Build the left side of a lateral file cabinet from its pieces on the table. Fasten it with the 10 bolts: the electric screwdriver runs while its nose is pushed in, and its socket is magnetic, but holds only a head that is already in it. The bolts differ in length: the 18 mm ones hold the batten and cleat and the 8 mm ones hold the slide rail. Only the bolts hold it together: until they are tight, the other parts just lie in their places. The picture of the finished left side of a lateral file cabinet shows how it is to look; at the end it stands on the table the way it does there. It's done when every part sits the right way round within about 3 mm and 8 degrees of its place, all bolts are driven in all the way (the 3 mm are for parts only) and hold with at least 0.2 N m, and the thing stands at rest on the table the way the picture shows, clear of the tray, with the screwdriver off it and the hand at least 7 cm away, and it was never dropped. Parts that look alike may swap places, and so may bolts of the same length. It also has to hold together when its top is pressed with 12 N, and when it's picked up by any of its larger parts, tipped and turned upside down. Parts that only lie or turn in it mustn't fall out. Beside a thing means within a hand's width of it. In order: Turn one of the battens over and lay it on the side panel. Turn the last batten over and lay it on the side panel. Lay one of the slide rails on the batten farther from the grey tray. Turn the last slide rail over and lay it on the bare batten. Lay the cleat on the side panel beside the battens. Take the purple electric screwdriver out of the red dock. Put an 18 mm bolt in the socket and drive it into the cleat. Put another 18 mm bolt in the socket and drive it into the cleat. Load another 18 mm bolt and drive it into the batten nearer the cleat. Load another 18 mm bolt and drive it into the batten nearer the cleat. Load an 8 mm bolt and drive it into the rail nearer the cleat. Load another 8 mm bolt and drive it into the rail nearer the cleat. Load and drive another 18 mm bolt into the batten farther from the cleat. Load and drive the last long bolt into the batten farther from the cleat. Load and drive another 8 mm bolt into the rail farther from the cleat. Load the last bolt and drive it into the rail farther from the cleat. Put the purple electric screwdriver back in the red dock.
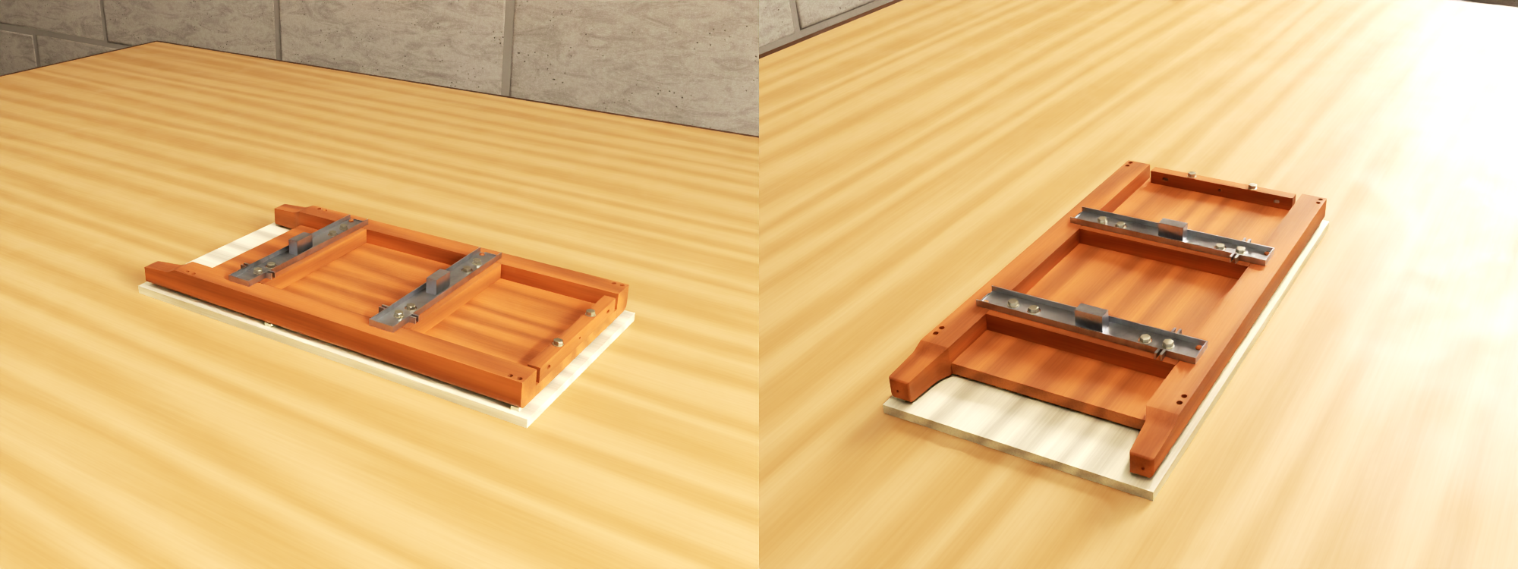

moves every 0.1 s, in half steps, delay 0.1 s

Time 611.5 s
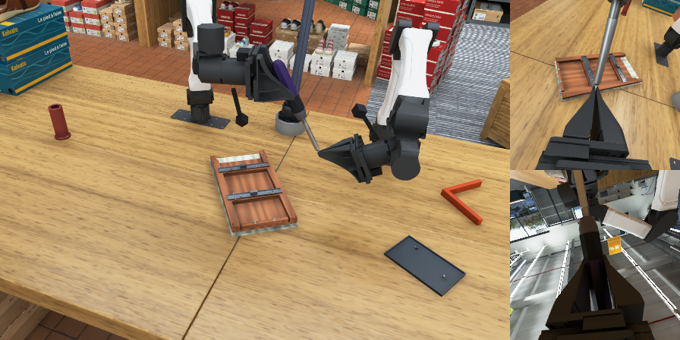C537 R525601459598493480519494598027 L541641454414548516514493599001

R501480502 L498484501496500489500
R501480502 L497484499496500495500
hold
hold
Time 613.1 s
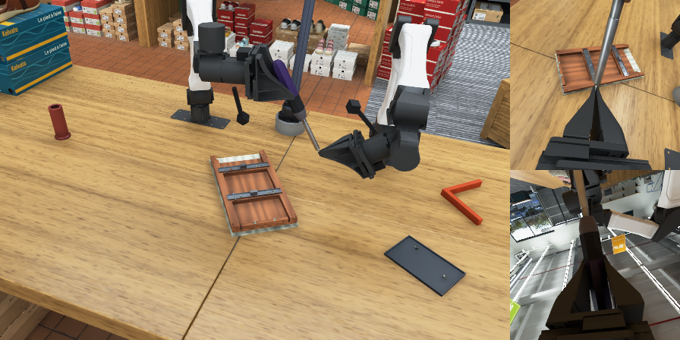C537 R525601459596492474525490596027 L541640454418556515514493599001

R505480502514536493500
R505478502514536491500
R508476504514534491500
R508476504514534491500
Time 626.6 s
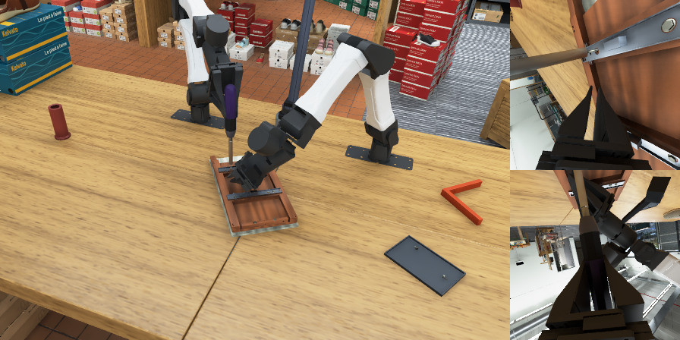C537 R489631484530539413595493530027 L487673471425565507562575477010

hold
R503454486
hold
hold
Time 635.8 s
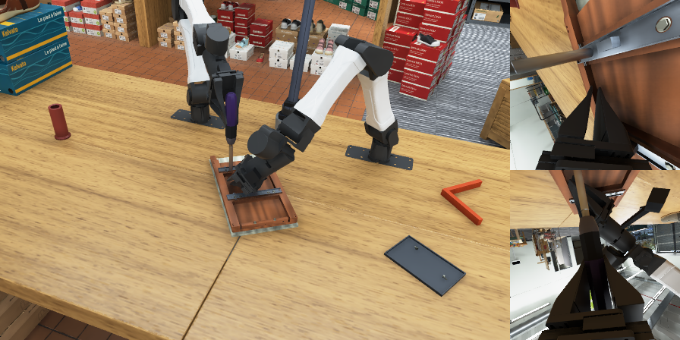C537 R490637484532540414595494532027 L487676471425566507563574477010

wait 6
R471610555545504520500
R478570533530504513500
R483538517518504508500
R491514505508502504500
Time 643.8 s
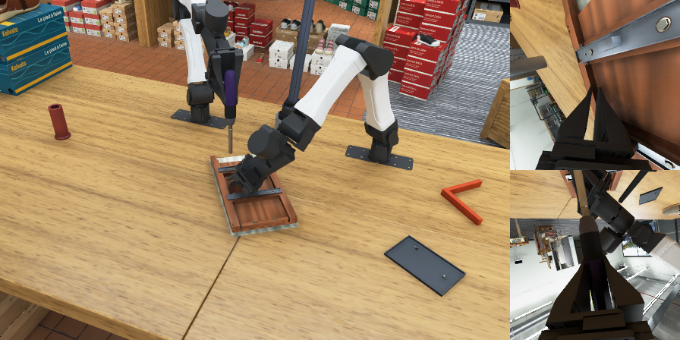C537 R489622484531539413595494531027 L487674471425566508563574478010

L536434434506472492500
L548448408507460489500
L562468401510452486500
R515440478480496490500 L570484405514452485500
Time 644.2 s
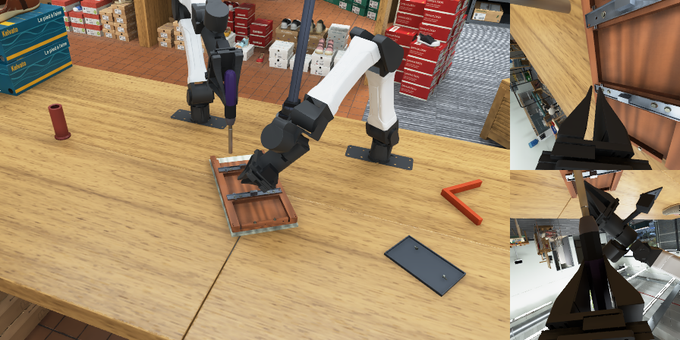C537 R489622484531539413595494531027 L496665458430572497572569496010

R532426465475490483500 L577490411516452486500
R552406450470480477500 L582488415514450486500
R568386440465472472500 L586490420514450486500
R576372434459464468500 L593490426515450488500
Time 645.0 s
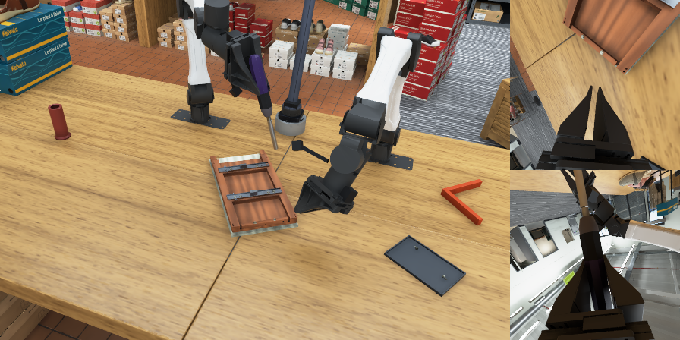C537 R510603467567510426574482565027 L531664427457587475565549558010

R552392468453450481500 L610512456521450486500
R541408479453450487500 L612516462521450486500
R531424485454452491500 L614522474523450487500
R520442491458458496500 L615524484525450487500
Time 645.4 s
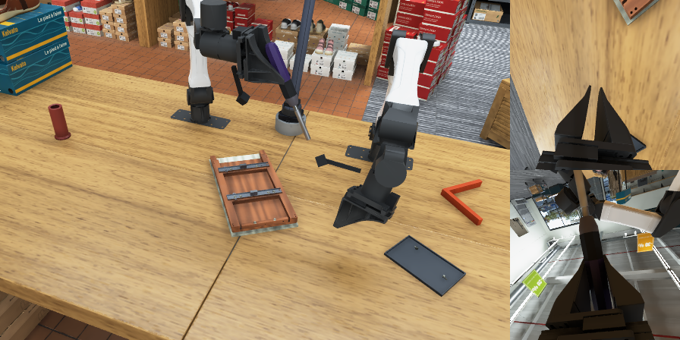C537 R520593460588491453546491588027 L553666419474593475544534583014

R513458495463466498500 L617520490525450487500
R508472499470476500500 L619516494525452487504
R505484502481484500500 L617518501526452489500
R505492502489490500500 L613518508526452489500
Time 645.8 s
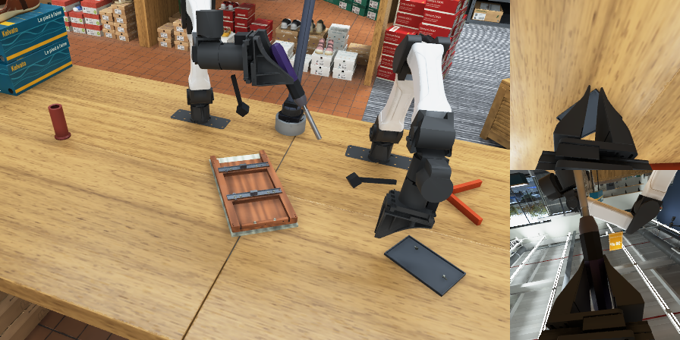C537 R523593459596488475525502597027 L576670417489598485515516598018

R505496502494494500500 L607516515524454489500
R502494499496498499500 L589518517520462491500
R500492500496500499500 L562524514514472493500
R498488501493500498500 L539530509509482495500
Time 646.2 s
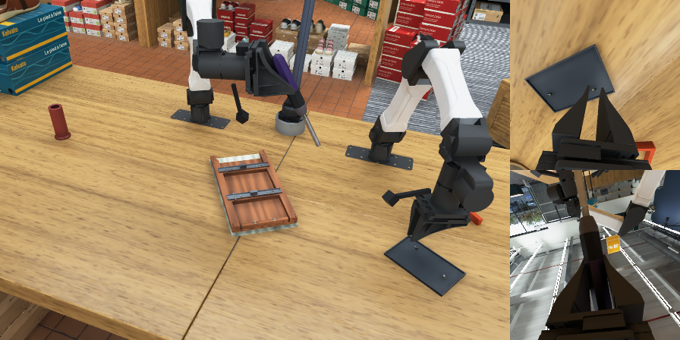C537 R525599459598491480520497598027 L595673419498600498487501599018

R498482501 L522534507506492498503
L506530506
L503520503504500499497
hold
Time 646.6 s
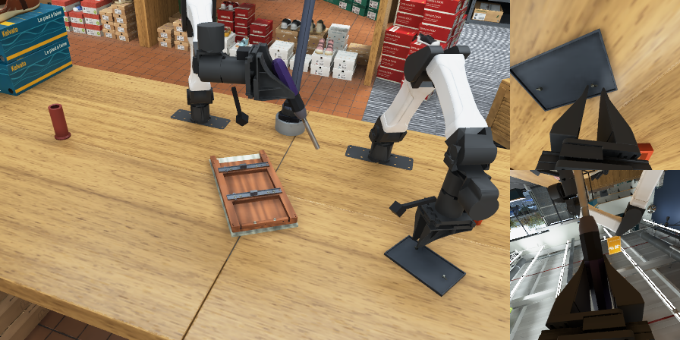C537 R525600459598492480520495598027 L598678420499600501482499598021

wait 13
L503506501
L504512499
L502516499
L503516501
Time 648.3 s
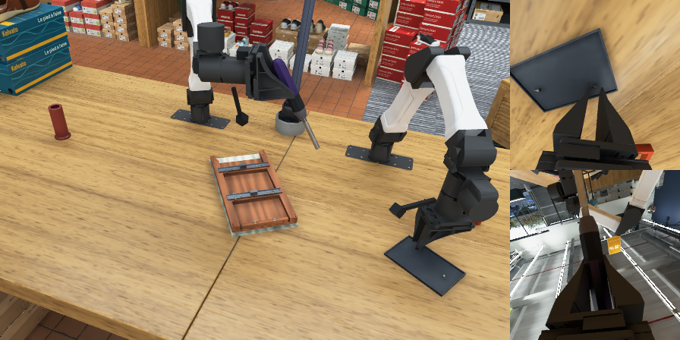C537 R525600459598492480520495598027 L599679420500600501482499598017

L505514502
L503516501
L501516502
hold
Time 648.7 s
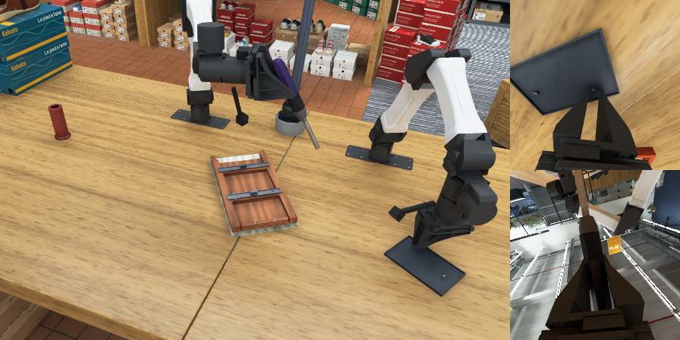C537 R525600459598492480520495598027 L599681420500600501482499598017

hold
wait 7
L503506501502500499493
hold
L501506504502500499497
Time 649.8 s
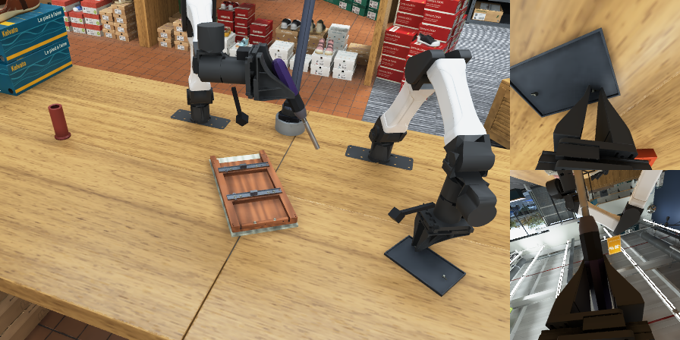C537 R525600459598492480520495598027 L599682420500600501482499598011

L503506501
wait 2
L501502504502502499500
L499486503500510500500
L501476502500524500500
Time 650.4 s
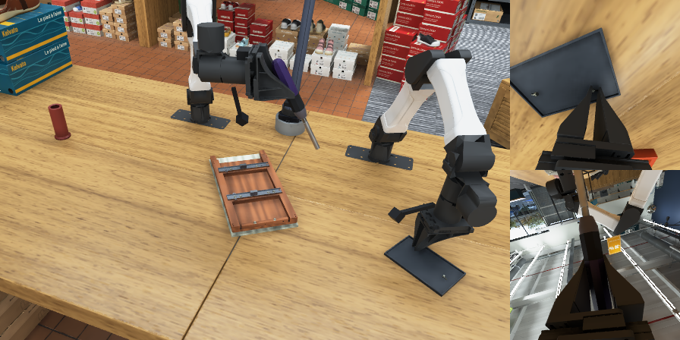C537 R525600459598492480520495598027 L599681420500600501483499599010

L503478497500552500500
L504488492498576501500
L501498491500588500500
L501504496502592499500
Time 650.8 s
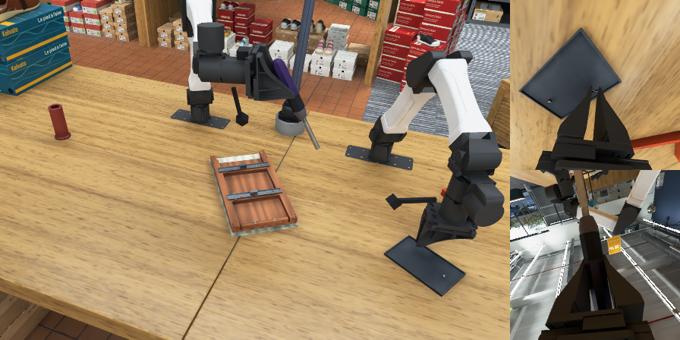C537 R525600459598492480520495598027 L599678419500600501523499597010

L498504494503592501500
L498504494501592502500
L500502494500588500500
L501502496500580500500
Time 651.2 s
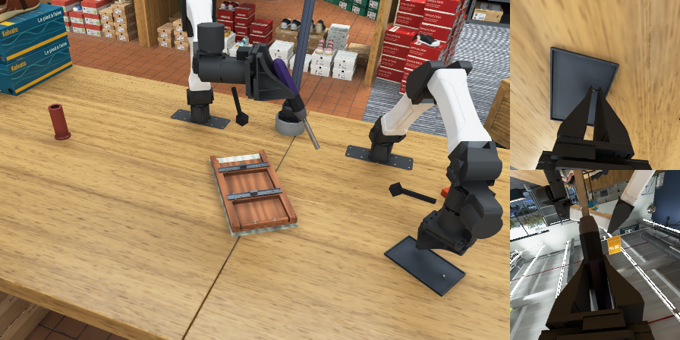C537 R525600459598492480520495598027 L599678418500600501576499565010

L499502496500570500500
L499506498500554500500
L499510498502534499500
L499516498502520499500
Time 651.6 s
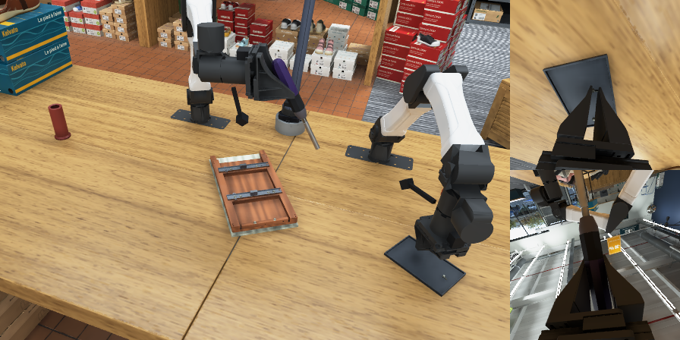C537 R525600459598492480520495598027 L599679418500600501596500527010

L499518498
L500518500
L501514502
L501510502502502499507
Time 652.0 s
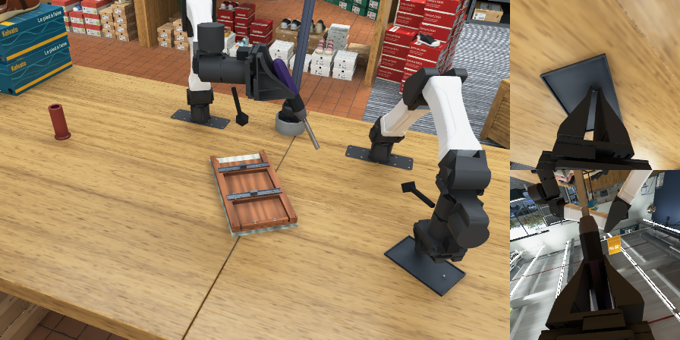C537 R525600459598492480520495598027 L599681417500600501598500522010

hold
hold
L501508502502500499500
L501508502
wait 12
L501504502
L501490502502494499500
L502476499500482500503
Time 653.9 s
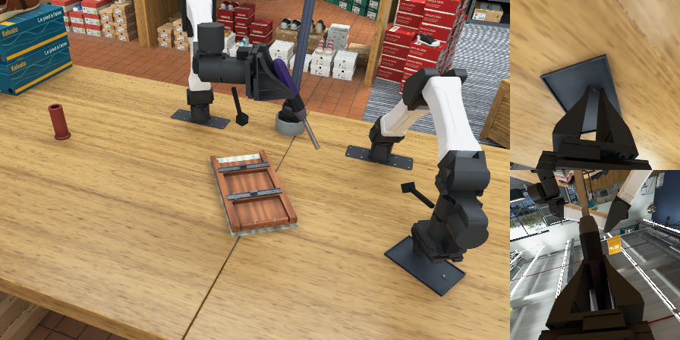C537 R525601459598492480520495598027 L599681417500600501598500521017

L503478497499456498503
L505486496499428498493
L507492495497414499500
L508492499497412499500
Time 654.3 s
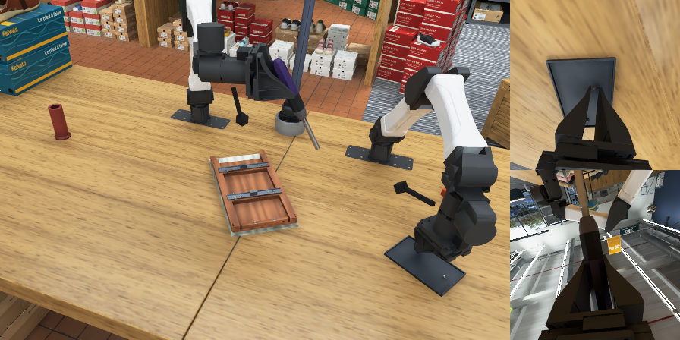C537 R525601459598492480520495598027 L599679417500600502584499554013

L508494499499412498500
L508496499499410498497
L506498500499412498500
L506498500500416500500
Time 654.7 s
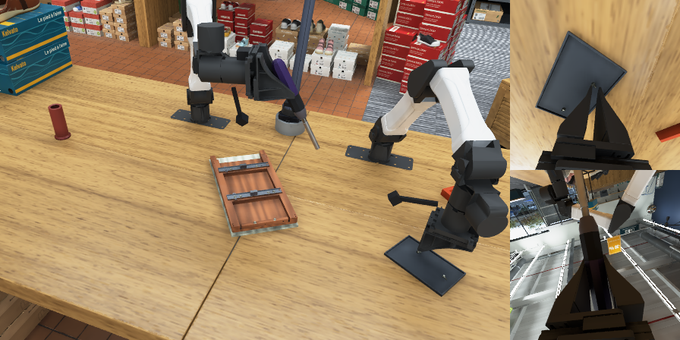C537 R525601459598492480520495598027 L600679417500600501537499593010

L506498498498426501500
L506498498497438499500
L504496499497454499500
L503494497497468499500
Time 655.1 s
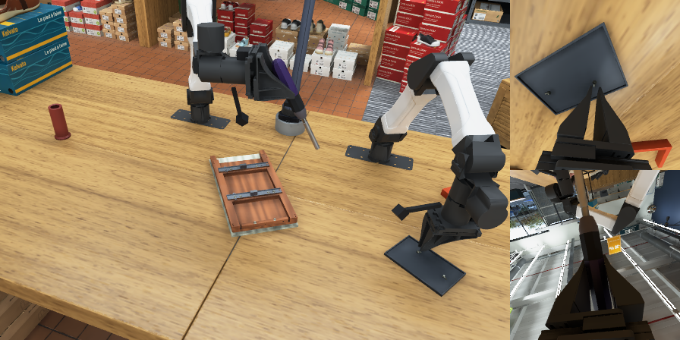C537 R525601459598492480520495598027 L601679417500600501490499599010

L502496499500482500500
L502496499500492500500
hold
hold
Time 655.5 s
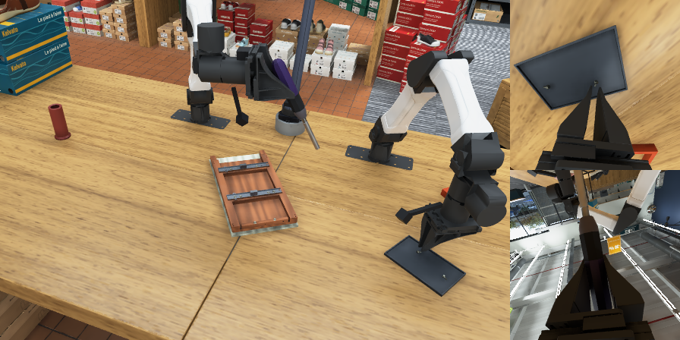C537 R525601459598492480520495598027 L601679416500600501479499598010

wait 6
L503498501
L505502502
L505506502
L505508502
L503510501
L502512499
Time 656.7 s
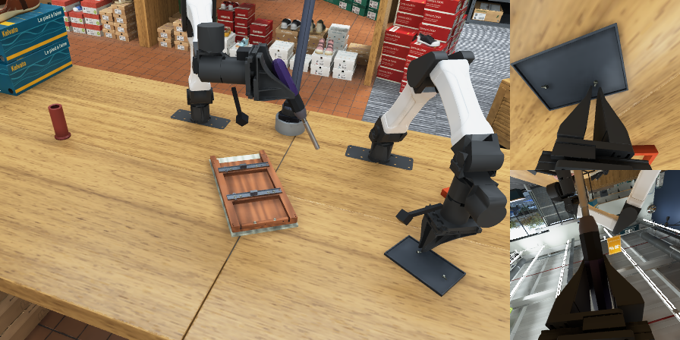C537 R525601459598492480520495598027 L602680417500600501479499598010

L502512499
L502510499
hold
hold
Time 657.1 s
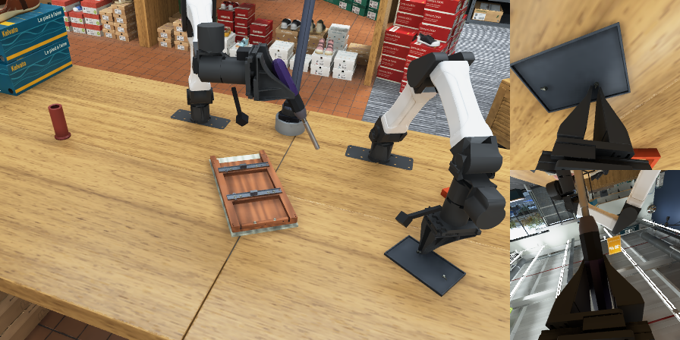C537 R525601459598492480520495598027 L602681416500600500479500598010

hold
hold
hold
hold
hold
hold
hold
L501508504
L499510504
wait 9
L501508502
L501510502500500500490
hold
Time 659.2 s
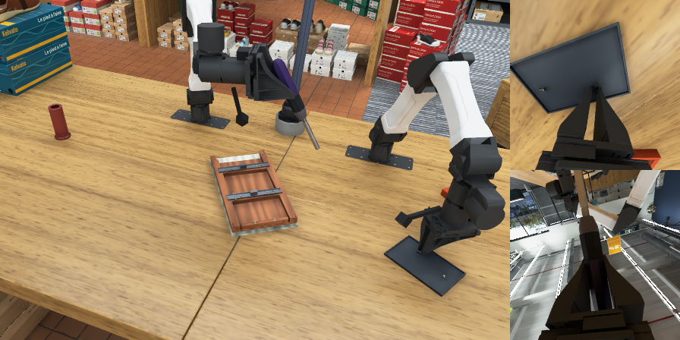C537 R525601459598492480520495598027 L601682417500600500479500598010

hold
hold
hold
hold
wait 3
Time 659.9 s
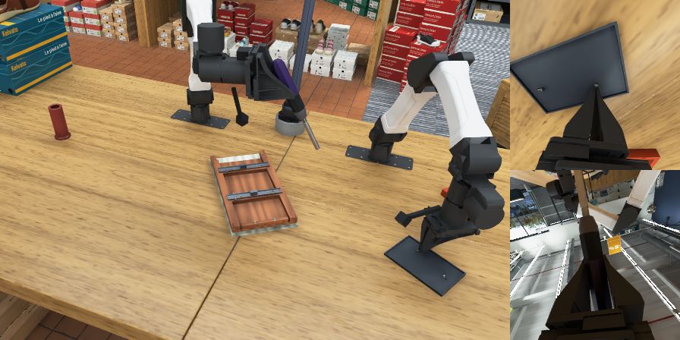C537 R525601459598492480520495598027 L601682417500600501479499598001

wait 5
L501508497
L501490497
L499468498501500502500
L470454504498504513500
L430452512494508525500
L406458523494510536500
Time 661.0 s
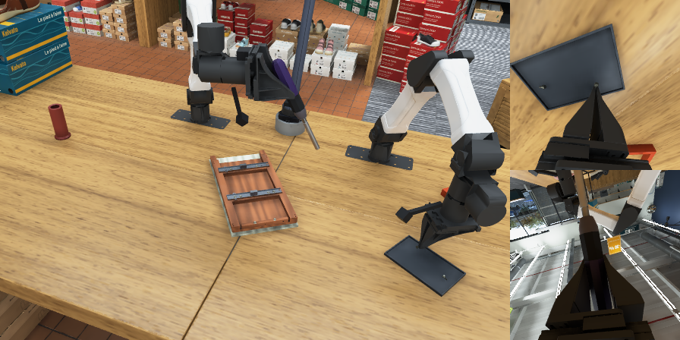C537 R525601459598492480520495598027 L599678418496600502480497598001

L392464537494514543500
L395466544497514546500
L400464548500514547500
L405462549500514547500
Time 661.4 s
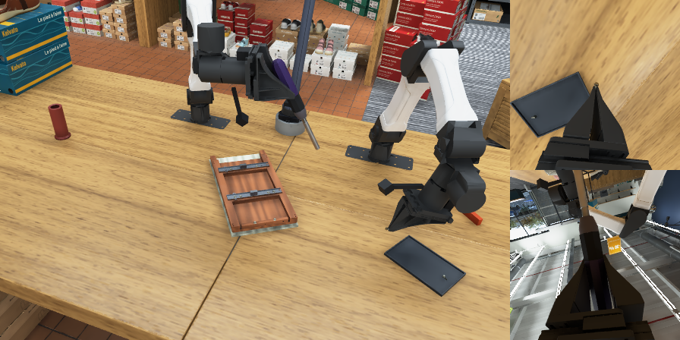C537 R525601459598492480520495598027 L579671424469595501489496599001

L405458555498514547500
L409454560498512547500
L413450565500512549500
L422446566503514550500
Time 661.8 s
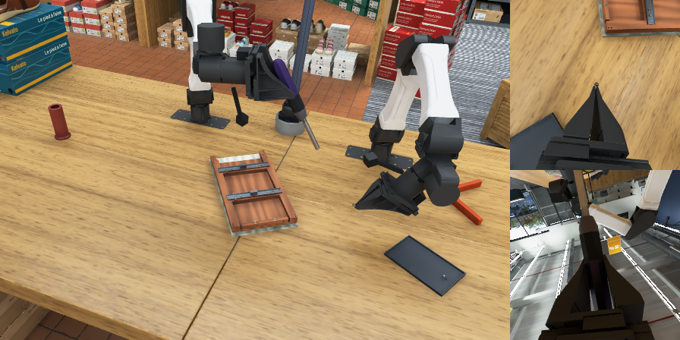C537 R525601459598492480520495598027 L561663435440580505500494600001

L432444567503514550500
L448446561503510544500
L459452553502508535500
L469456537502506523500
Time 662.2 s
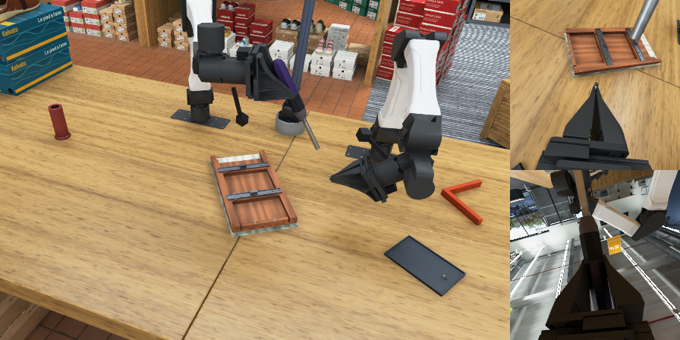C537 R525601459598492480520495598027 L547653448419557513510492599001

L474460522500504513500
L481464511
L485468505499500503500
L490478501
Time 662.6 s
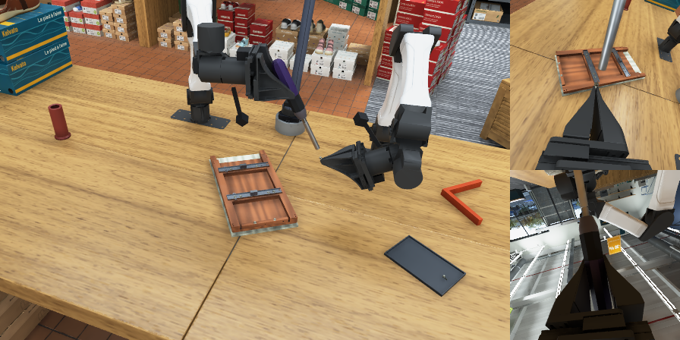C537 R525601459598492480520495598027 L542645454413547516514493599001

L494486500
hold
hold
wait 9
L497484497
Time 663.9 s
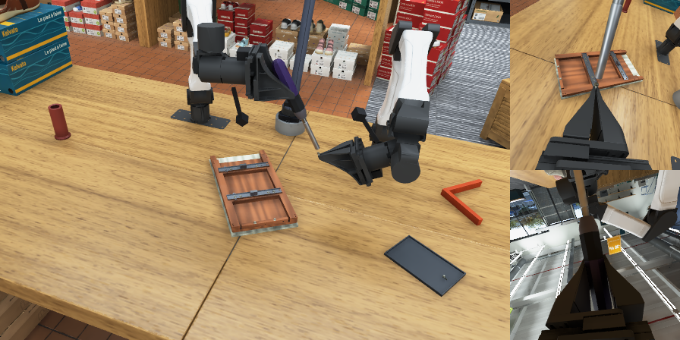C537 R525601459598492480520495598027 L541643454413547516514492599001

L496478495
L499478496
L500482500
L499486503
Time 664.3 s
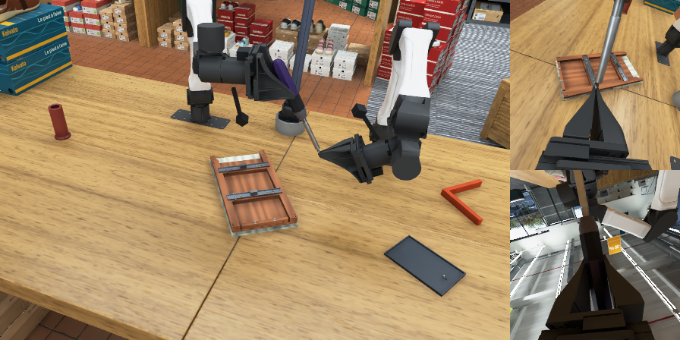C537 R525601459598492480520495598027 L541641453413547516514493599001

L500486500
L497488499
L494488500
L493488498
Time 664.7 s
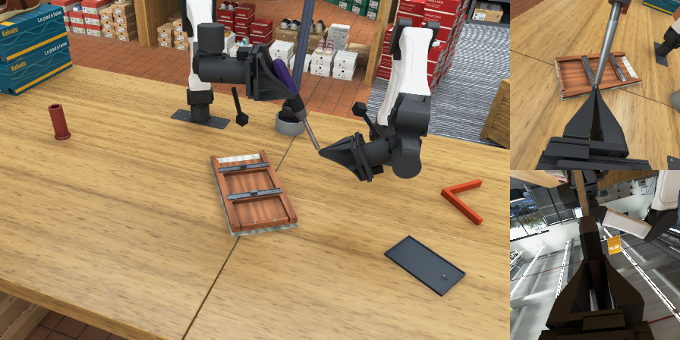C537 R525601459598492480520495598027 L541640454414548516514492599001

L493486498
L491486499
L491486499
R501478504490500497500 L492486501493502498500
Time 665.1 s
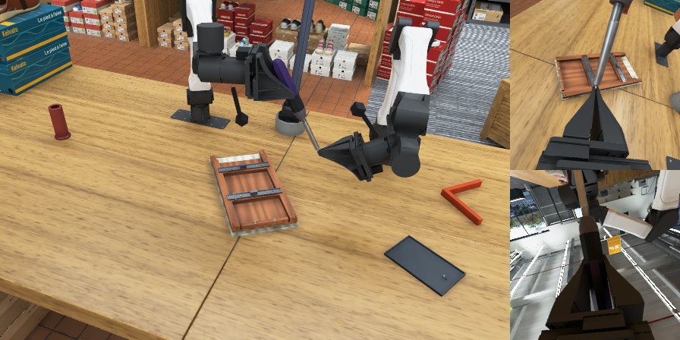C537 R525601459598492480520495598027 L540640454414548516513492599001

R503484503493498498500 L494486502491502493500
R503484503493498498500 L494482500492502488500
R505484502495498498500 L494480500493502487500
R503482501493500498500 L494480500493502487500
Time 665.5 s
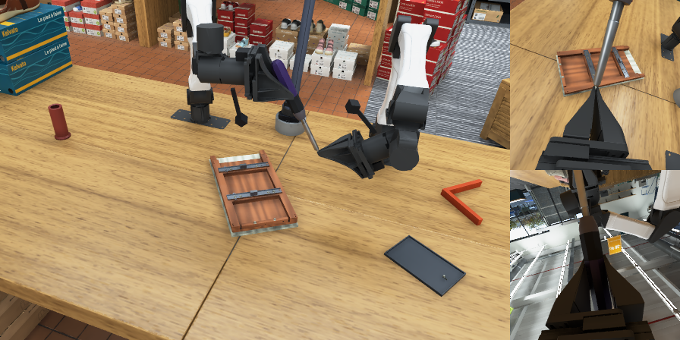C537 R525601459598492480520494598027 L540640454419557515513493599001

R503480501 L494480500493502487500
L494480500494502494500
hold
R503480503
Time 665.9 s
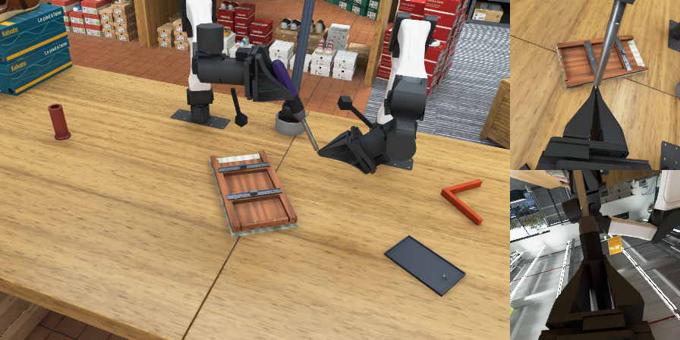C537 R525601458598493480520494598027 L540640454426566514513494599001

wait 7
R505482502499506496500 L492476503497502510500
R508482504504516494500 L492472503
R508480504509526495500
R508480504513532493500
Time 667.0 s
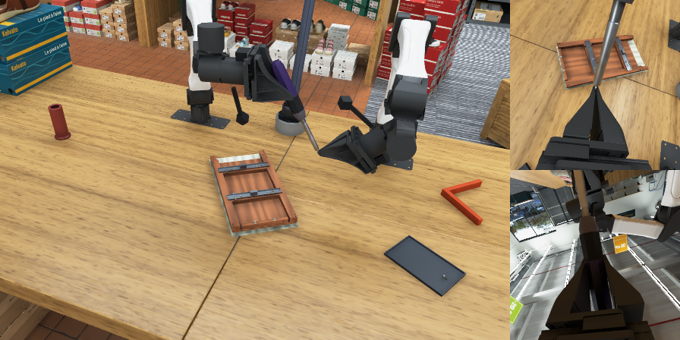C537 R525601458596492472527489596027 L541640454426565514513494599001

R508480504514534493500
R508478506514534491500
R510476505514534491500
R510476505512532492500
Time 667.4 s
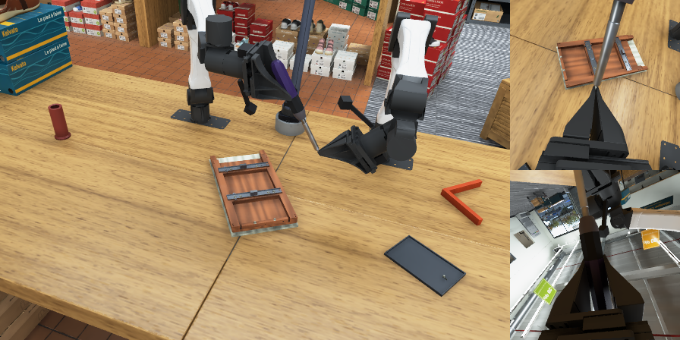C537 R524600458586495448549475584027 L541640454426566514513494599001

R513474506512532492500
R511472507513534489500 L490472501
R510472505513532489500
R510470505512530487500
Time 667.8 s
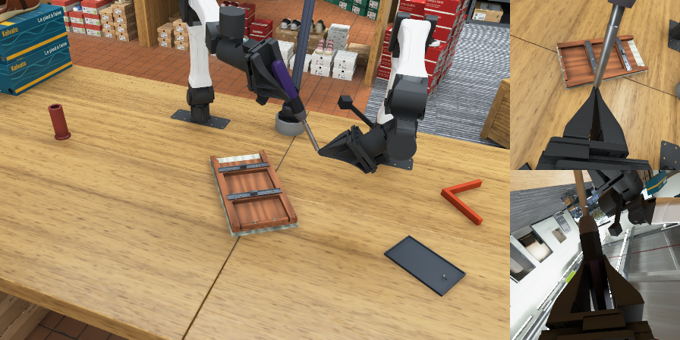C537 R524600457570502428567463564027 L541640453426566513513494599001

R510470505512528487500
R511470507509524488500
R513470506501512491500
R511464507495502491500 L491476503
